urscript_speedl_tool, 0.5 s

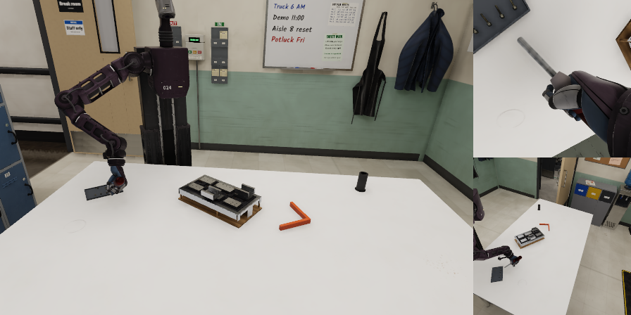R -486 595 956, -44 56 -70, 66 73 17, 0, tips 31 55 85, 16 28 62, 5 27 61, -7 23 59, -17 23 58. Base. Camera 671, 1 41 91, 100 -2 0

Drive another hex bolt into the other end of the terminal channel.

speedl(in_tool([0.102, -0.052, 0.100, 0.28, 0.38, -0.11]), a=5)
rq_move(255)
set_thumb([0.000, 0.000, 0.000])
set_index([0.000, 0.000, 0.000])
set_middle([0.000, 0.000, 0.000])
set_ring([0.000, 0.000, 0.000])
set_little([0.000, 0.000, 0.000])
set_base([0.000, 0.000, 0.000])
